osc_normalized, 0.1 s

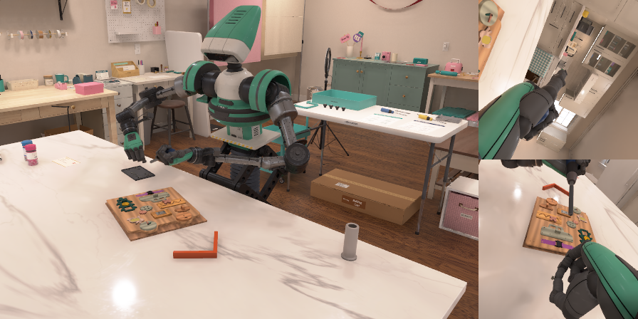R 436 -157 92, -19 19 -96, 56 83 5, 0, tips 18 39 106, 20 52 108, 7 44 65, -10 42 58, -22 41 53. L 551 107 272, 54 -41 73, -83 -14 54, 0, tips 66 -95 79, 22 -39 75, 5 -37 75, -11 -32 70, -28 -42 73. Base. Camera 1405 1267 713, -70 -63 -34, -68 74 2

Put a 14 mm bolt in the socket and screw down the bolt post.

[0.015, 0.046, 0.006, 0.036, 0.021, -0.103, 1.00, 0.000, 0.000, 0.000, 0.000, 0.000, 0.000, 0.000, 0.000, 0.000, 0.000, 0.000, 0.000, 0.000, 0.000, 0.000, 0.000, 0.000, 0.000, 0.000, 0.000, 0.000, 1.00, 0.000, 0.000, 0.000, 0.000, 0.000, 0.000, 0.000, 0.000, 0.000, 0.000, 0.000, 0.000, 0.000, 0.000, 0.000, 0.000, 0.000, 0.000]
